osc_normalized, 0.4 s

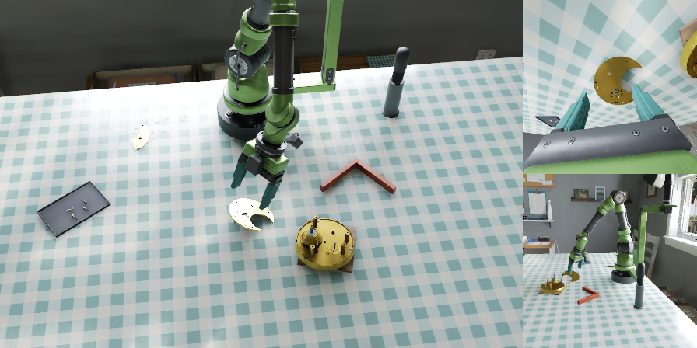R 319 -26 834, 20 -35 -92, 73 68 -9, 76. Camera 1229 -98 1974, -64 7 -76, 11 99 0

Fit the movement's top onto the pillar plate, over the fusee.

[0.011, -0.037, -0.096, 0.000, 0.000, 0.000, -0.61]
